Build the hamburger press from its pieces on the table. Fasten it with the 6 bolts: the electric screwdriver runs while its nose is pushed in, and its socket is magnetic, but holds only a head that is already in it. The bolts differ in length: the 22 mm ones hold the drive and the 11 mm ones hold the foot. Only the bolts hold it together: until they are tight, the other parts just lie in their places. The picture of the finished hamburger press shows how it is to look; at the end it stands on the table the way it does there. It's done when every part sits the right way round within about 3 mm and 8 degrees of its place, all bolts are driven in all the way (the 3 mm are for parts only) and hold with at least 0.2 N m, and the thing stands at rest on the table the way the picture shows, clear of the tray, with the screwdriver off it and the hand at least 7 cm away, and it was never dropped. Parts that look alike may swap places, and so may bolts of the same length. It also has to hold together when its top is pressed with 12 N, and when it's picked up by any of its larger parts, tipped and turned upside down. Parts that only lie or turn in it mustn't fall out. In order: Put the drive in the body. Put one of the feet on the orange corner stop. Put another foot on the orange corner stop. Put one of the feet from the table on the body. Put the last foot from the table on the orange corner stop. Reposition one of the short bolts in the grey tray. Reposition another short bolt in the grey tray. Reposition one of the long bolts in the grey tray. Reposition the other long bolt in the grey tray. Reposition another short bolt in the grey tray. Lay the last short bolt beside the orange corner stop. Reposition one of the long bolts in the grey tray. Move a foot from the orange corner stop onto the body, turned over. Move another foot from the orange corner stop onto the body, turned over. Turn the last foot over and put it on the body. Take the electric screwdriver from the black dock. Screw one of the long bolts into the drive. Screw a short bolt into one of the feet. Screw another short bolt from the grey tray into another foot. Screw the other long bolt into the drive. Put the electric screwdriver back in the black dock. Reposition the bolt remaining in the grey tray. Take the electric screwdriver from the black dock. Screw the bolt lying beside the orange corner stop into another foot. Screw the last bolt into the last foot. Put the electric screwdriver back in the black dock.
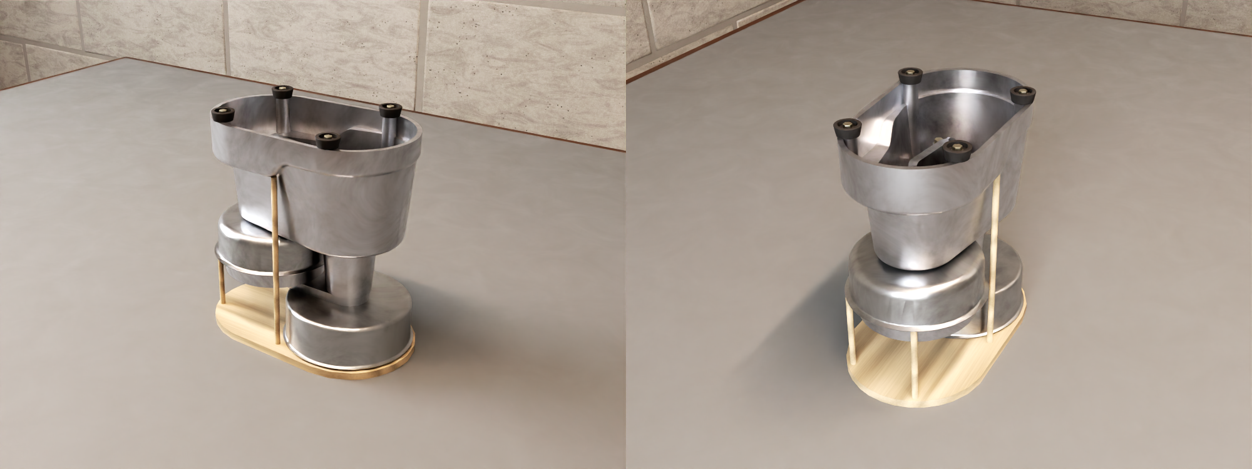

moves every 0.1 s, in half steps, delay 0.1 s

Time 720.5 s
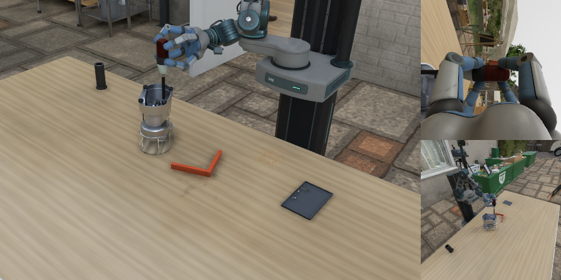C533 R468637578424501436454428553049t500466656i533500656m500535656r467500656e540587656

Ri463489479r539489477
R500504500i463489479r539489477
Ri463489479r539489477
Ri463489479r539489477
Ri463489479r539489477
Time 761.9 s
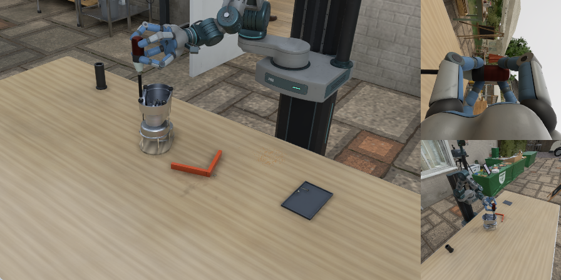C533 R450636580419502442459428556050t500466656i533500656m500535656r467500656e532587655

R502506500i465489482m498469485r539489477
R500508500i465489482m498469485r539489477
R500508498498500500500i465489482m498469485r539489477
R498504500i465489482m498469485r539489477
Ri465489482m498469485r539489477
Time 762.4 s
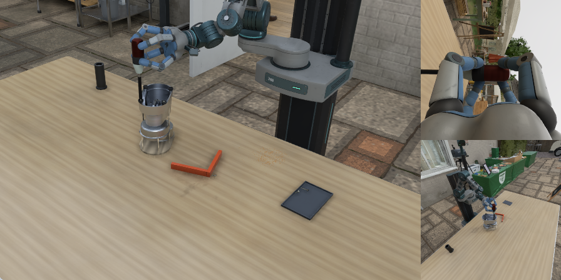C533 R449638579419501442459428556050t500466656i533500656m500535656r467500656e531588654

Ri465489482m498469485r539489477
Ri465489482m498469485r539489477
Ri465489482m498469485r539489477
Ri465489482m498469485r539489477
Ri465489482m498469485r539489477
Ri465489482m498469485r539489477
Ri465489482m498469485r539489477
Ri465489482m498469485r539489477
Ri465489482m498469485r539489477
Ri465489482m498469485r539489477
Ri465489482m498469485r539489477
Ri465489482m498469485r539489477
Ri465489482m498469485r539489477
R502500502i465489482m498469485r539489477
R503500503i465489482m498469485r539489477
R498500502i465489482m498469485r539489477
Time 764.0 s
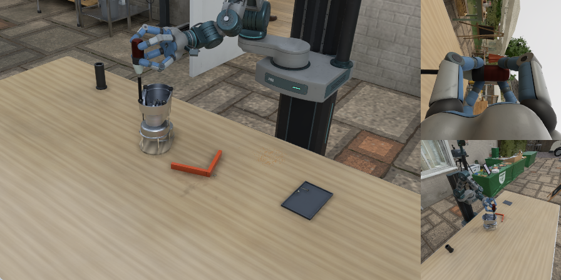C533 R449638580419501442459428556050t500466656i533500656m500535656r467500656e531589654

R496498499i465489482m498469485r539489477
R499498496i465489482m498469485r539489477
R503498497i465489482m498469485r539489477
R506500499i465489482m498469485r539489477
R504500501i465489482m498469485r539489477
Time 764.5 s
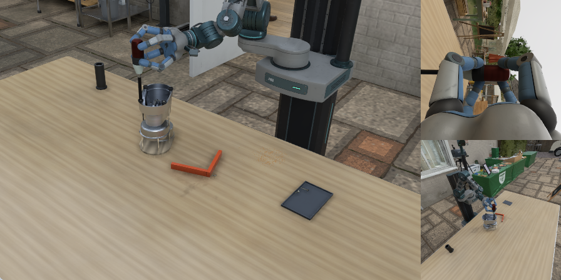C533 R449638579419501442459428556049t500466656i533500656m500535656r467500656e531589653

R501500504i465489482m498469485r539489477
R499500504i465489482m498469485r539489477
R497500503i465489482m498469485r539489477
R496500499i465489482m498469485r539489477
R499500496i465489482m498469485r539489477
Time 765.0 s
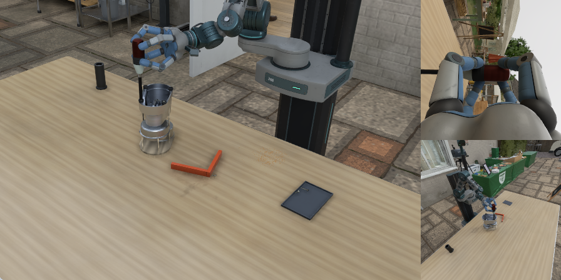C533 R450638580419501442459429557050t500466656i533500656m500535656r467500656e531589654

Ri465489482m498469485r539489477
R504500499i465489482m498469485r539489477
R504500499i465489482m498469485r539489477
R502500502i465489482m498469485r539489477
R500500502500500500500i465489482m498469485r539489477
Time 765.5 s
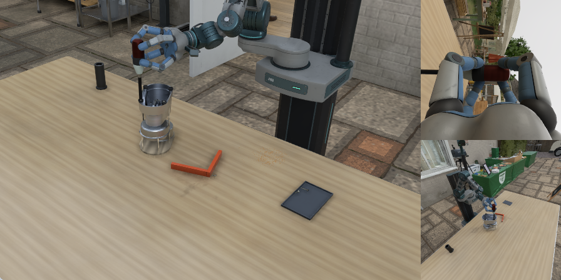C533 R450638580418501442459428556049t500466656i533500656m500535656r467500656e531589653

R498500502i465489482m498469485r539489477
R498500500i465489482m498469485r539489477
R500500500i465489482m498469485r539489477
Ri465489482m498469485r539489477
R502500500i465489482m498469485r539489477
Ri465489482m498469485r539489477
Ri465489482m498469485r539489477
Ri465489482m498469485r539489477
Ri465489482m498469485r539489477
Ri465489482m498469485r539489477
Ri465489482m498469485r539489477
Ri465489482m498469485r539489477
Ri465489482m498469485r539489477
Ri465489482m498469485r539489477
Ri465489482m498469485r539489477
Ri465489482m498469485r539489477
Ri465489482m498469485r539489477
Ri465489482m498469485r539489477
Ri465489482m498469485r539489477
R500506500i465489482m498469485r539489477
R500510500i465489482m498469485r539489477
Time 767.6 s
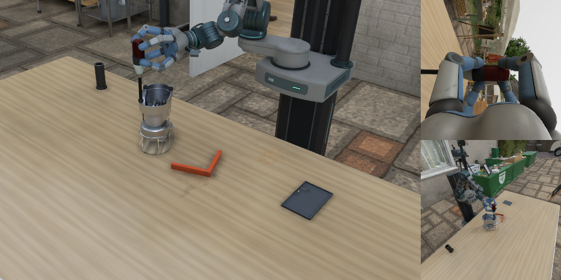C533 R450638580418501442459428556049t500466656i533500656m500535656r467500656e531589653

R502512500i465489482m498469485r539489477
Ri465489482m498469485r539489477
Ri465489482m498469485r539489477
Ri465489482m498469485r539489477
Ri465489482m498469485r539489477
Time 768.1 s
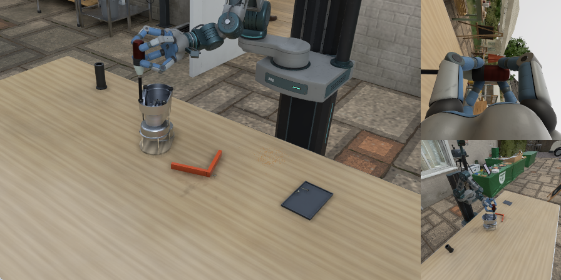C533 R450639580419500442460428556049t500466656i533500656m500535656r467500656e531590652

Ri465489482m498469485r539489477
R498508500i465489482m498469485r539489477
Ri465489482m498469485r539489477
Ri465489482m498469485r539489477
Ri465489482m498469485r539489477
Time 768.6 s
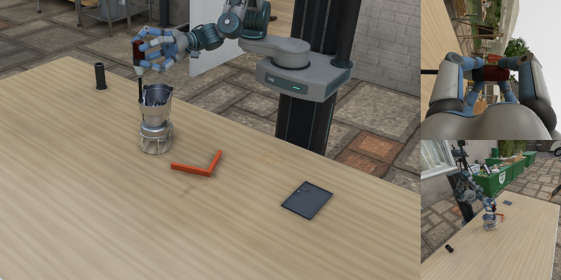C533 R450639580419500442460428556049t500466656i533500656m500535656r467500656e531590652

R498508500i465489482m498469485r539489477
Ri465489482m498469485r539489477
Ri465489482m498469485r539489477
R500508500i465489482m498469485r539489477
Ri465489482m498469485r539489477
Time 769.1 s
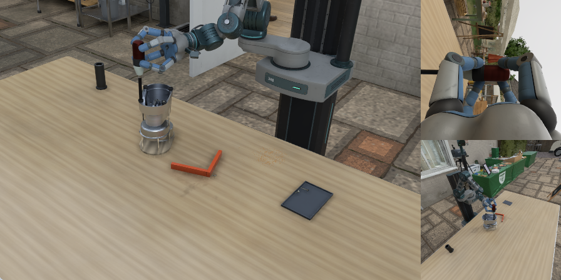C533 R450639580419500442459428556049t500466656i533500656m500535656r467500656e531590652

R498508500i465489482m498469485r539489477
Ri465489482m498469485r539489477
Ri465489482m498469485r539489477
Ri465489482m498469485r539489477
R500508500i465489482m498469485r539489477
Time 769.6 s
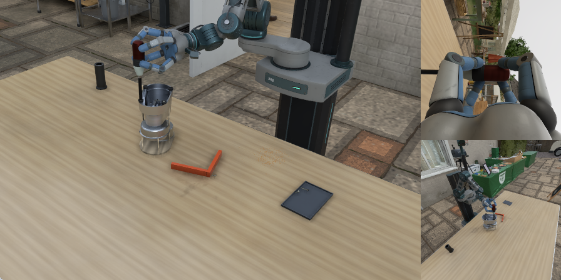C533 R450640580419500442459428556049t500466656i533500656m500535656r467500656e531590652

Ri465489482m498469485r539489477e502508502
Ri465489482m498469485r539489477
R498508500i465489482m498469485r539489477
Ri465489482m498469485r539489477
Ri465489482m498469485r539489477
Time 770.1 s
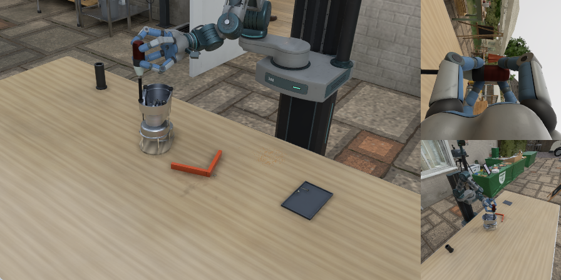C533 R450640580419500442460428557049t500466656i533500656m500535656r467500656e531591653

R500510500i465489482m498469485r539489477
Ri465489482m498469485r539489477
Ri465489482m498469485r539489477
Ri465489482m498469485r539489477
Ri465489482m498469485r539489477
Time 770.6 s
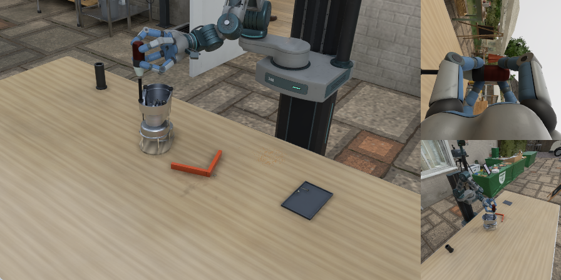C533 R450640580419500442459428557049t500466656i533500656m500535656r467500656e531591652

R498510500i465489482m498469485r539489477
Ri465489482m498469485r539489477
R498510500i465489482m498469485r539489477
Ri465489482m498469485r539489477
R498510500t500524490i465489482m498468484r539489477
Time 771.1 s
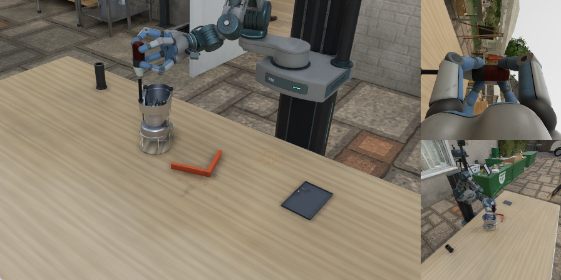C533 R450640580419500442459428556049t500467656i533500656m500535656r466500656e531591652

R500510498i465489482m498468484r539489477
R500512498i465489482m498468484r539489477
Ri465489482m498468484r539489477
R498500500500500500500i465489482m498468484r539489477
Ri465489482m498468484r539489477
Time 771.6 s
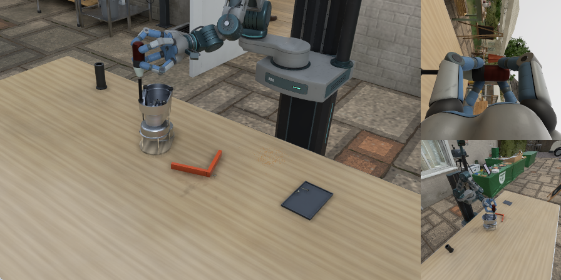C533 R450640580419500442460428557050t500466656i533500656m500535656r467500656e531591652

Ri465489482m498468484r539489477
Ri465489482m498468484r539489477
Ri465489482m498468484r539489477
Ri465489482m498468484r539489477
Ri465489482m498468484r539489477
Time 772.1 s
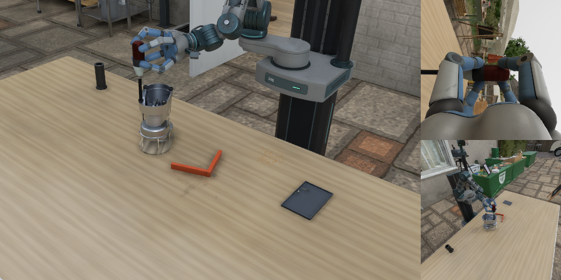C533 R450640580419500442460428557050t500466656i533500656m500535656r467500656e531591653

R498506500502502498500i465489482m498468484r539489477
Ri465489482m498468484r539489477
Ri465489482m498468484r539489477
R498504500500500500500i465489482m498468484r539490477
R500498500i465489482m498468484r539490477
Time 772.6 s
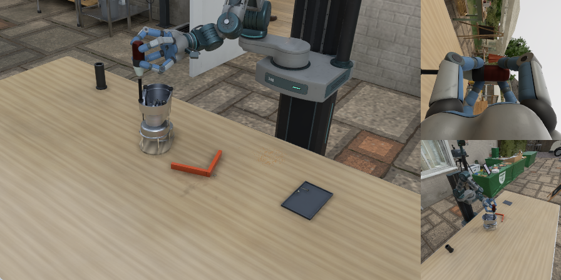C533 R450640580418501442459428556050t500466656i533500656m500535656r467500656e531590653

R500494500i465489482m498468484r539490477
R500488500i465489482m498468484r539490477
R500482500i465489482m498468484r539489477
R500474500i465489482m498468484r539489477
R500476502i465489482m498468484r539489477
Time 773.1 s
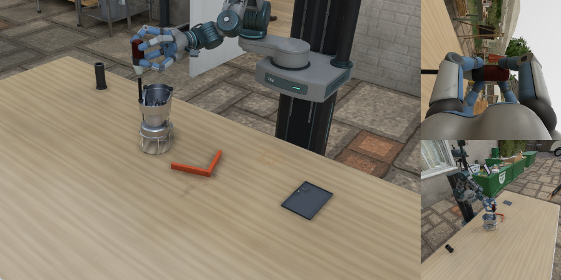C533 R450638580418501442459428556050t500466656i533500656m500535656r466500656e532589654

R500478500i465489482m498468484r539489477
R502484500i465489482m498468484r539489477
R502490500i465489482m498468484r539489477
Ri465489482m498468484r539489477
Ri465489482m498468484r539489477
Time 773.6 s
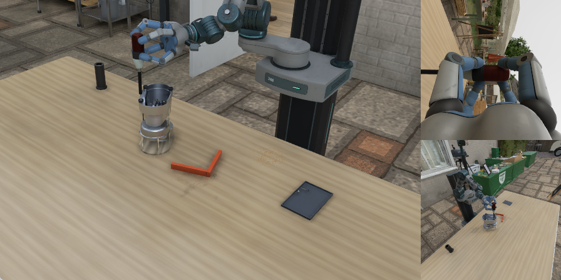C533 R450633580418501442459428556050t500466656i533500656m500535656r466500656e532587657

Ri465489482m498468484r539489477
Ri465489482m498468484r539489477
Ri465489482m498468484r539489477
Ri465489482m498468484r539489477
Ri465489482m498468484r539489477
Ri465489482m498468484r539489477
Ri465489482m498468484r539489477
Ri465489482m498468484r539489477
Ri465489482m498468484r539489477
Ri465489482m498468484r539489477
Ri465489482m498468484r539489477
Ri465489482m498468484r539489477
Ri465489482m498468484r539489477
Ri465489482m498468484r539489477
Ri465489482m498468484r539489477
Ri465489482m498468484r539489477
Ri465489482m498468484r539489477
Ri465489482m498468484r539489477
Ri465489482m498468484r539489477
Ri465489482m498468484r539489477
Ri465489482m498468484r539489477
Ri465489482m498468484r539489477
Ri465489482m498468484r539489477
Ri465489482m498468484r539489477
Ri465489482m498468484r539489477
Ri465489482m498468484r539489477
Ri465489482m498468484r539489477
Ri465489482m498468484r539489477
Ri465489482m498468484r539489477
Ri465489482m498468484r539489477
Ri465489482m498468484r539489477
Ri465489482m498468484r539489477
Ri465489482m498468484r539489477
Ri465489482m498468484r539489477
Ri465489482m498468484r539489477
Ri465489482m498468484r539489477
Ri465489482m497468484r539489477
Ri465489482m497468484r539489477
Ri465489482m497468484r539489477
Ri466489482m497468484r539489477
Ri466489482m497468484r539489477
Ri466489482m497468484r539489477
Ri466489482m497468484r539489477
Ri466489482m497468484r539489477
Ri466489482m497468484r539489477
Ri466489482m497468484r539489476
Ri466489482m497468484r539489476
Ri466489482m497468484r539490477
Ri466489482m497468484r539490477
Ri466489482m497468484r539490477
Ri466489482m497468484r539490477
Ri466489482m497468484r539490477
Ri466489482m497468484r539490477
Ri466489482m497468484r539490477
Ri466489482m497468484r539490477
Ri466489482m497468484r539490477
Ri466489482m497468484r539490477
Ri466489482m497468484r539490477
Ri466489482m497468484r539490477
Ri466489482m497468484r539490477
Ri466489482m497468484r539490477
Ri466489482m497468484r539490477
Ri466489482m497468484r539490477
Ri466489482m497468484r539490477
Ri466489482m497468484r539490477
Ri466489482m497468484r539490477
Ri466489482m497468484r539490477
Ri466489482m497468484r539490477
R502496500i466489482m497468484r539490476
R509484496i466489482m497468484r539490476
R523476491i466489482m497468484r539490477
R548478479502498500500i466489482m497468484r539490477
R571492468506496499500t500524490i466489482m497468484r539490477
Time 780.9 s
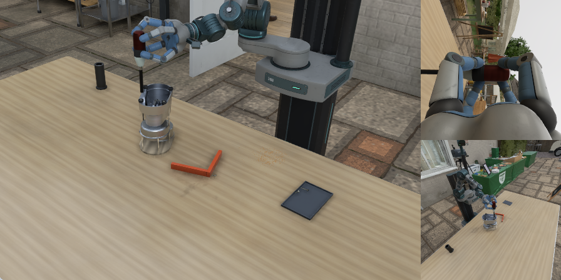C533 R452631579418501442459428557050t500466656i533500656m500535656r466500656e534586658

R589504459510494498500i466489482m497468484r539490476
R597514455512490497500i466489482m497468484r539490476
R598524455516488496500i466489482m497468484r539490477
R598530453519486496500i466489482m497468484r539490477
R598534451521484495500i466489482m497468484r539490477
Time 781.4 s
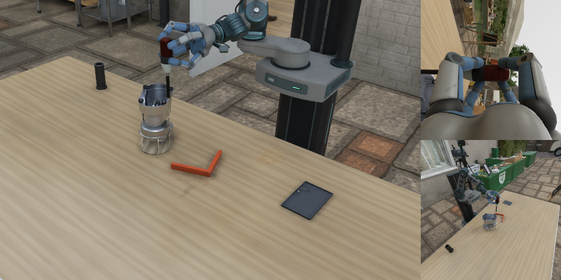C533 R474633568423509437454425546050t500466656i533500656m500535656r467500656e542584655

R596534452522482497500i466489482m497468484r539490477
R594534454524480497500i466489482m497468484r539490477
R592532454524478497500i466489483m497468484r539490477
R591532457526476498500i466489483m497468484r539490477
R593536456529474500500i466489482m497468484r539490477
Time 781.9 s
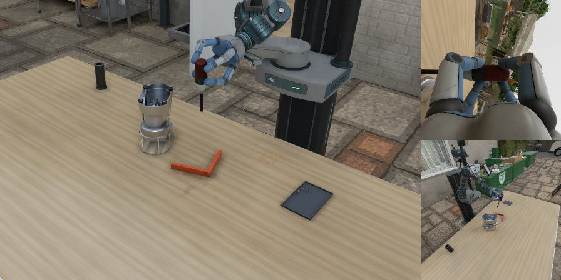C533 R500643556435525428445419521050t500466656i533500656m500535656r467500656e548583652

R592538454529472500500i466489482m497468484r539490477
R590538455529472500500i466489482m497468484r539490477
R589536457529472502500i466489482m497468484r539490477
R591534459530470504500i466489483m497468484r539490477e512506479
R591532459528470504500i466489483m497468484r539490477
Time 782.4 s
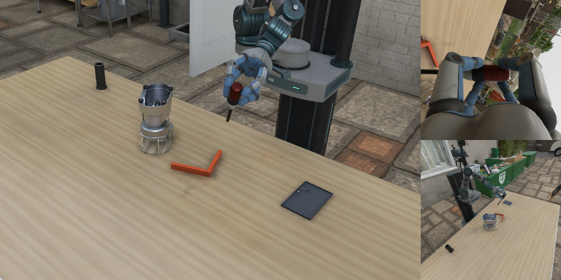C533 R524654544453545424445418486050t500466656i533500656m500535656r467500656e550582646

R592534461528468504500i466489482m497468484r539490477
R593538456528468504500i466489482m497468484r539490477
R590538455528468506500i466489482m497468484r539490477
R588536455528468506500i466489483m497468484r539490477
R588536453526468506500i466489483m497468484r539490477
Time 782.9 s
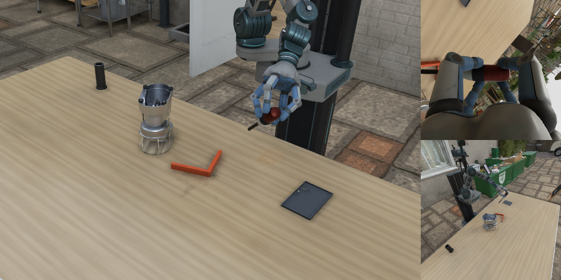C533 R548664532472562427457424451050t500466656i533500656m500535656r467500656e554585636

R590536453524468507500i466489482m497468484r539490477
R592538454522468507500i466489482m497468484r539490477
R592540454522470507500i466489482m497468484r539489477
R592544452520472508500i466489483m497468484r539489477
R592546452518474508500i466489483m497468484r539489477
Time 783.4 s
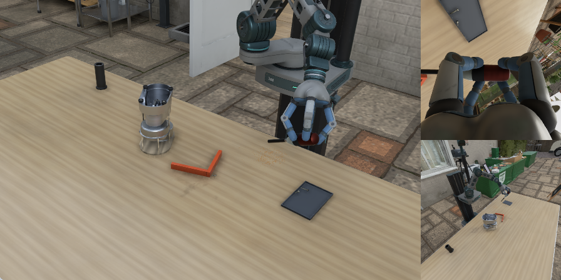C533 R572675520486577437480436426050t500466656i533500656m500535656r467500656e562590619

R590546455516474509500i466489482m497468484r539489477e548546434
R591548457516476507500i466489482m497468484r539489477
R589550457513480505500i466489482m497468484r539489477
R589554457510484506500i466489483m497468484r539489477
R583556460505488505500i466489483m497468484r539489477
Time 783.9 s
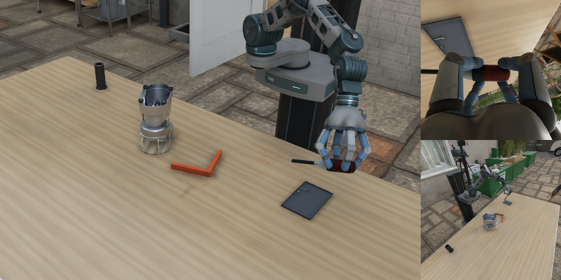C533 R596689508494585448501448415050t500466656i533500656m500535656r467500656e576602601

R571560469i466489482m497468484r539489477
R553560480i466489482m497468484r539489477
R527552492i466489482m497468484r539489477
R504540499i466489483m497468484r539489477
R491526506i466489483m497468484r539489477
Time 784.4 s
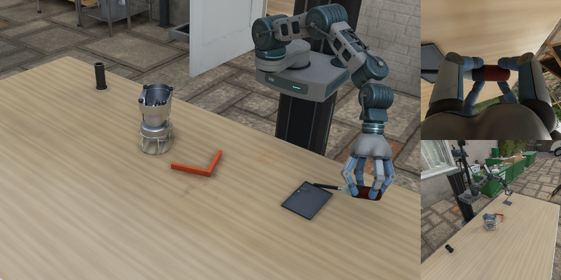C533 R613705500495587450507451413050t500466656i533500656m500535656r467500656e589615589

R489516507500500500500i466489482m497468484r539489477
R493506506i466489482m497468484r539489477
Ri466489482m497468484r539489477
Ri466489483m497468484r539489477
Ri466489483m497468484r539489477
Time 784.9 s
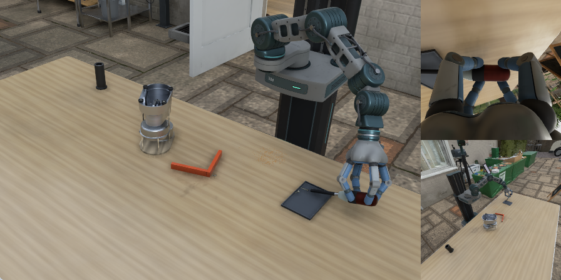C533 R611709501495586450507450413050t500466656i533500656m500535656r467500656e588616589

Ri466489482m497468484r539489477
Ri466489482m497468484r539489477
Ri466489482m497468484r539489477
Ri466489483m497468484r539489477
Ri466489483m497468484r539489477
Ri466489482m497468484r539489477
Ri466489482m497468484r539489477
R499500504i466489482m497468484r539489477
R497502507498502502500i466489483m497468484r539489477
R495504507497502503500i466489483m497468484r539489477
R493506506497502503500i466489482m497468484r539489477
R491504506i466489482m497468484r539489477
R494502508i466489482m497468484r539489477
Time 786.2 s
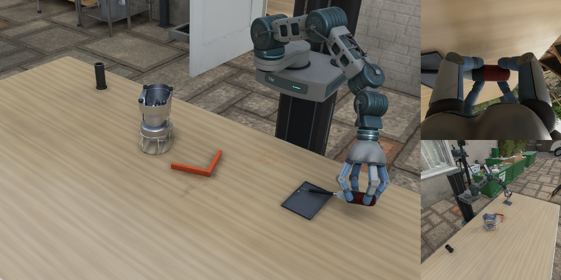C533 R611710502493585448507449414050t500466656i533500656m500535656r467500656e589616590

R494500508i466489482m497468484r539489477
R493500506i466489482m497468484r539489477
R497498505495502503500i466489482m497468484r539489477
R499500504490504509500i466489482m497468484r539489477
R499502504485506514500i466489482m497468483r539489476
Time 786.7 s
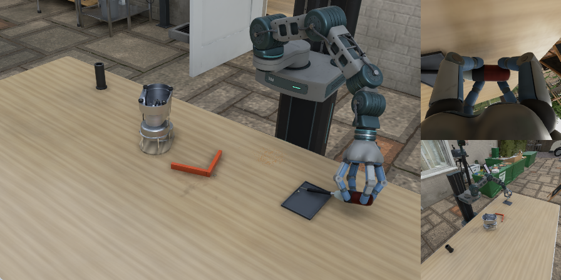C533 R609711504492585447507448415050t500466656i533500656m500535656r467500656e589616591

R501502504479508517500i466489482m497468483r539489476
R501502504477510517500i466489482m497468484r539489477e542530515
R501502504477510517500i466489482m497468484r539489477
R501502504477510517500i466489482m497468484r539489477
R501500504479510515500i465489482m497468484r539489477
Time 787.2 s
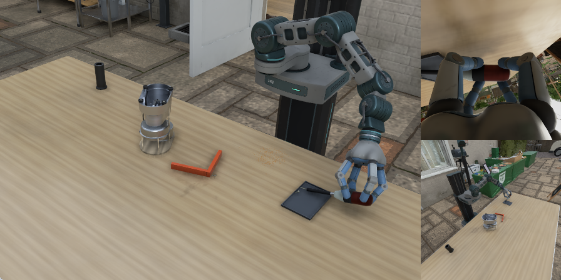C533 R609711504477572435510435425049t500466656i533500656m500535656r467500656e598622594

R504498501486506509500i466489482m497468484r539489477
R507494496i466489482m497468484r539489477
R510488491i466489482m497468484r539489477
R514484491i466489482m497468484r539489477
R510486491i466489482m497468484r539489477
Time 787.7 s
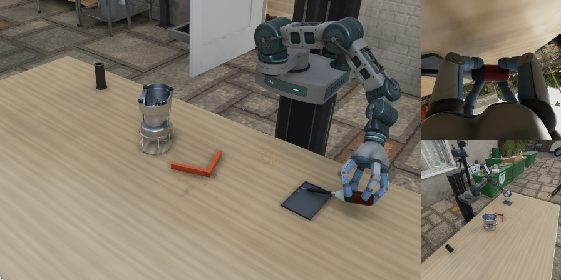C533 R610710503469563429512429431050t500466656i533500656m500535656r467500656e605626594

Ri466489482m497468484r539489477
Ri466489482m497468484r539489477
Ri466489482m497468484r539489477
Ri466489482m497468484r539489477
Ri466489482m497468484r539489477
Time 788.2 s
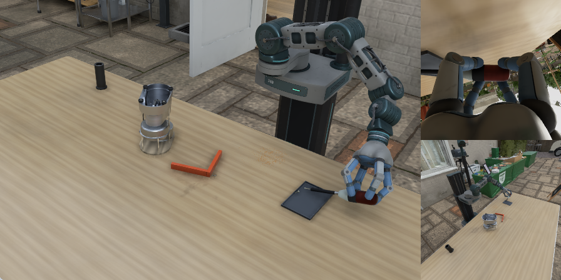C533 R612709502469563429511428431050t500466656i533500656m500535656r467500656e605626594

Ri466489482m497468484r539489477
Ri466489482m497468484r539489477
Ri466489482m497468484r539489477
Ri466489482m497468484r539489477
Ri466489482m497468484r539489477
Ri466489482m497468484r539489477
R500498502500500502500i466489482m497468484r539489477
Ri466489482m497468484r539489477
Ri466489482m497468484r539489477
R500496500i466489482m497468484r539489477
R502486498i466489482m497468484r539489477
R502470498i466489482m497468484r539489477
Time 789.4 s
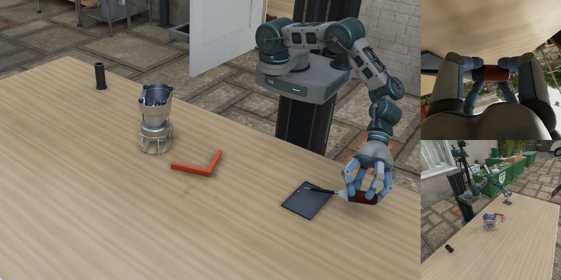C533 R612709502468563429512429431050t500466656i533500656m500535656r467500656e606626594

R486452503i466489482m497468484r539489477
R468438511500502500500i466489482m497468484r539489477
R443434519495506497500i466489482m497468484r539489477
R428436525492510494500i466489482m497468484r539489477
R416438529490512492500i466489482m497468484r539489477
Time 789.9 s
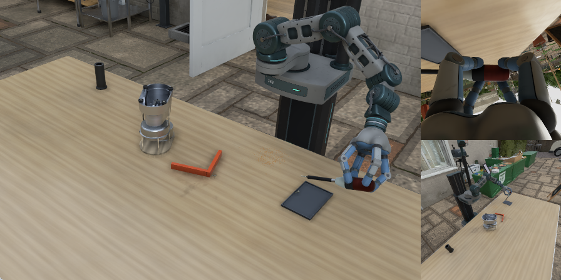C533 R606696503468562429510427432050t500466656i533500656m500535656r467500656e600617597

R415438534490516490500i466489482m497468484r539489477
R412446536487518489500i466489482m497468484r539489477
R410452537485520487500i466489482m497468484r539489477
R410454537483520488500i466489482m497468484r539489477
R413452540483522488500i466489482m497468484r539489477
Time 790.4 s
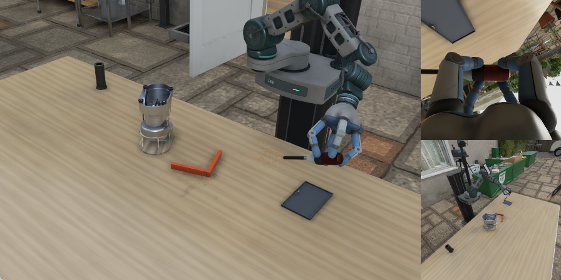C533 R583682512464558427493420441050t500466656i533500656m500535656r467500656e584604608

R413450542483522488500i466489482m497468484r539489477e451474548
R411450541481524488500i466489482m497468484r539489477
R409450543479524488500i465489482m497468484r539489477
R414450544476524487500i465489482m497468484r539489477
R414454546477524489500i466489482m497468484r539489477
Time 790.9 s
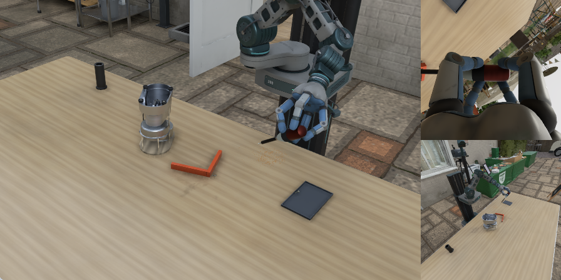C533 R560669523455549425473413459050t500466656i533500656m500535656r467500656e571596621

R414456544477524489500i466489482m497468484r539489477
R414458544475524489500i465489482m497468484r539489477
R415460548475524491500i465489482m497468484r539489477
R415460552475524491500i465489482m497468484r539489477
R414460554476524493500i466489482m497468484r539489477
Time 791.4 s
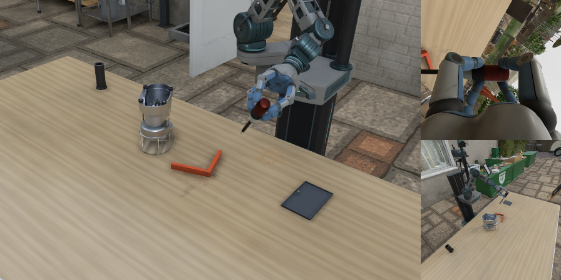C533 R537657535444538426457411487050t500466656i533500656m500535656r467500656e562591632

R414460554474522494500i465489482m497468484r539489477
R415462552474522496500i465489482m497468484r539489477
R418462554474522496500i465489482m497468484r539489477
R420462555477520497500i465489482m497468484r539489477
R421460557477518497500i465489482m497468484r539489477
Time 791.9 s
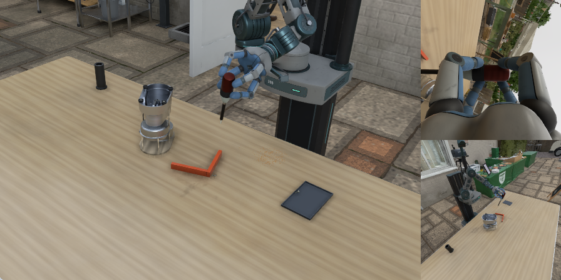C533 R514647550432524431452414517050t500466656i533500656m500535656r467500656e556588641

R419460559477518499500i465489482m497468484r539489477
R419460559477516499500i465489482m497468484r539489477e480496539
R419462559480516501500i465489482m497468484r539489477
R420464563482514500500i465489482m497468484r539489477
R422470561484512502500i465489482m497468484r539489477
